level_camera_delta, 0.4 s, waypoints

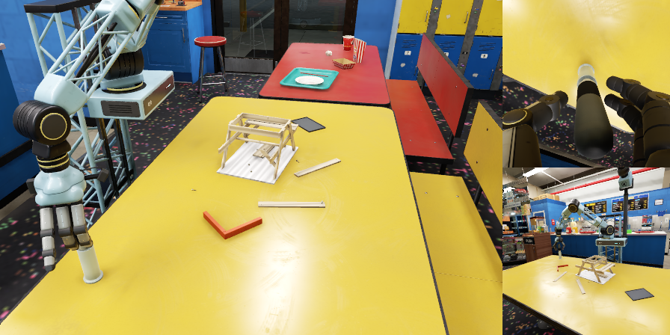R -422 581 725, 2 100 -2, 25 -2 -97, 57, tips 0 -41 175, 30 39 178, 0 39 178, -30 125 157. Base. Camera 729, 0 49 87, 100 1 0

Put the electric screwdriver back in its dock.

R498360501500500500499t500500500m500500500r500500500 B500500500
